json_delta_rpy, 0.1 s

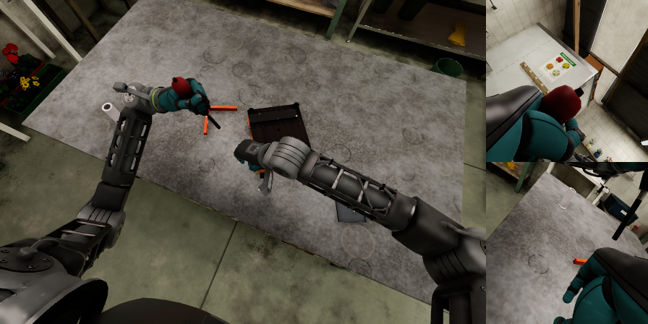R 425 99 133, 4 -1 -100, 26 96 0, 10, tips 16 30 123, 16 66 124, 7 43 72, -10 40 65. L 415 207 367, -52 -84 18, -83 46 -31, 0, tips 35 -62 103, 20 -36 70, 6 -35 69, -9 -31 64. Base. Camera 211 22 739, 33 14 -93, 40 -92 0

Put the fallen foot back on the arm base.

{"right": {"position": {"x": 1.3, "y": -6.2, "z": 0.2}, "rotation": {"roll": -0.4, "pitch": -2.1, "yaw": 3.5}, "grip": 0.01, "thumb": {"thumb_x": 0.0, "thumb_y": 1.4, "thumb_z": 0.1}, "index": {"index_x": -0.3, "index_y": -1.8, "index_z": -0.1}, "middle": {"middle_x": 0.0, "middle_y": 0.0, "middle_z": -1.7}, "ring": {"ring_x": 0.0, "ring_y": 0.0, "ring_z": -1.6}}, "left": {"ring": {"ring_x": 0.3, "ring_y": -1.0, "ring_z": 0.0}}}
